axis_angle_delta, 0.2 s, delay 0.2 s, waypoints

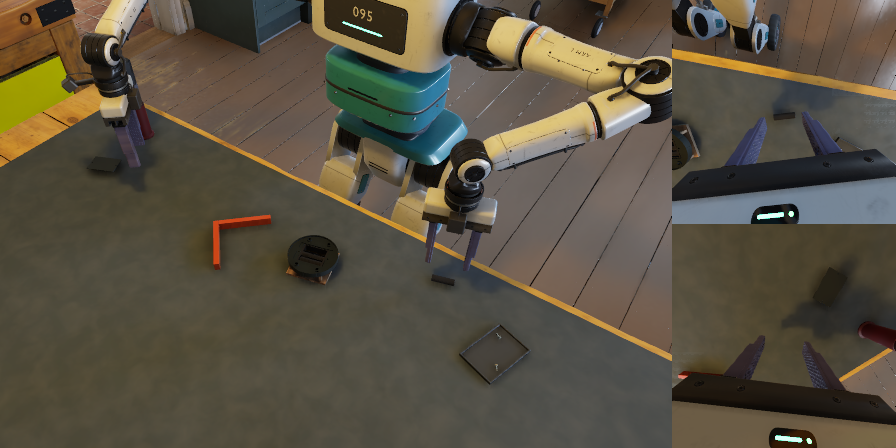R 507 -387 116, -1 1 -100, -72 -70 0, 70. L 310 346 66, 1 0 -100, -36 93 0, 66. Base. Camera 1030 609 930, -55 -42 -72, -61 79 0

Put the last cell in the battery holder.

right position: 1.2 -9.3 0.3; rotation: -0.04 -0.05 -1.00 11.8
left position: 0.0 0.0 0.0; rotation: 0.17 0.07 -0.98 0.5
base: 0.0 0.0 0.0
